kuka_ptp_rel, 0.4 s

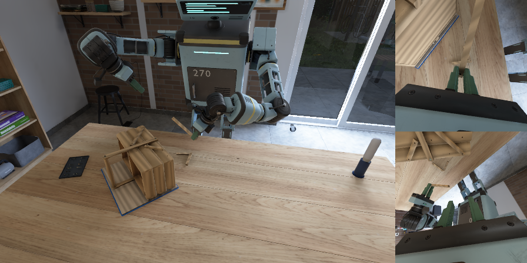R joints 121 45 -95 80 -46 108 -103, 450 -250 1143, -49 33 -81, -56 -83 0, 34. L joints 70 17 -58 95 75 -89 -46, 433 -17 926, -17 -45 -88, -94 35 0, 12. Torso joints 474. Base. Camera 1213 163 1468, -82 -18 -54, -21 98 0

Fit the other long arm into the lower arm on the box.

R: PTP_REL {A1 -2.27, A2 2.73, A3 2.23, A4 3.75, A5 10.65, A6 -7.44, A7 12.25}
R: GRIP(38.6)
L: PTP_REL {A1 -4.26, A2 4.75, A3 8.80, A4 5.77, A5 8.42, A6 3.72, A7 1.29}
L: GRIP(8.7)
